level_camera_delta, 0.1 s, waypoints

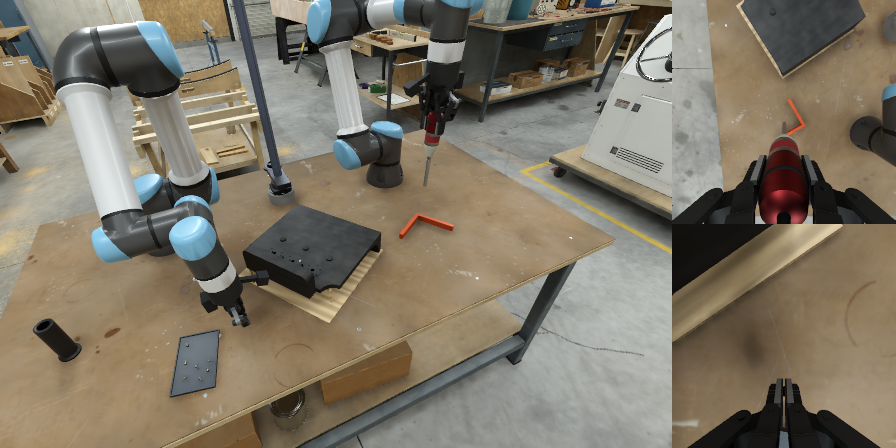R -257 668 485, 11 99 5, 41 0 -91, 2. L 231 341 815, -1 100 0, -41 -1 91, 37. Camera 724, -3 63 78, 100 5 0

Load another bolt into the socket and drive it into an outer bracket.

R467501481512500476498 L499498499500500500490
